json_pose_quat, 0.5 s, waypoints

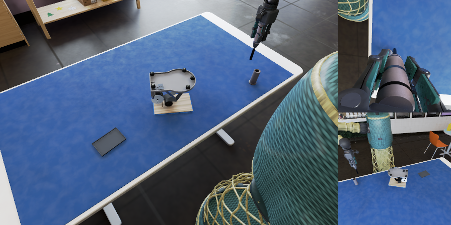R 644 -295 345, 0 0 -100, 100 0 0, 34. Base. Camera -41 544 981, 55 -27 -79, -44 -90 0
{"arm": {"position": [0.644, -0.295, 0.345], "rotation": [0.001, -0.706, -0.708, 0.001], "gripper": 0.034}, "base": [0.000, 0.000, 0.000]}

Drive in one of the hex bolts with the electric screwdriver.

{"arm": {"position": [0.685, -0.117, 0.392], "rotation": [0.002, -0.706, -0.708, -0.001], "gripper": 0.000}}
